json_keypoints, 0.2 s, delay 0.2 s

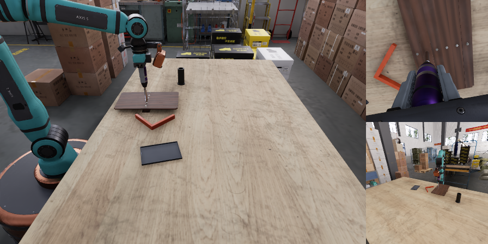R 543 53 159, 0 0 -100, 13 99 0, 33. Base. Camera 601 -898 572, 10 81 -58, 99 -14 -1
{"arm": {"points": [542.6, 53.0, 279.1, 539.6, 26.9, 159.1, 546.6, 79.8, 159.2]}, "base": [0.0, 0.0, 0.000]}

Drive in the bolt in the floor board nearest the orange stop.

{"arm": {"points": [541.0, 54.2, 271.9, 540.1, 44.5, 151.9, 542.7, 64.5, 152.0]}, "base": [0.2, -0.1, 0.000]}
